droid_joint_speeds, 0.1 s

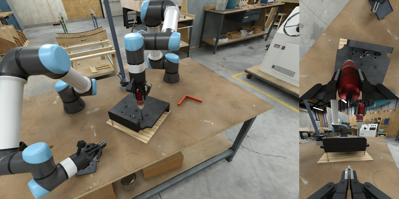R joints -19 40 89 57 50 12, 564 -288 88, -48 85 -23, 87 49 -1, 2. L joints 34 17 82 100 90 -12, 492 -35 264, 0 0 -100, -72 -69 0, 37. Camera 1076 -218 724, -72 29 -63, 41 91 -5

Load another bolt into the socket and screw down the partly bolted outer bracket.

[0.09, -0.05, 0.10, 0.02, -0.09, -0.07, 0.98, 0.00, 0.00, 0.00, 0.00, 0.00, 0.00, 0.68]
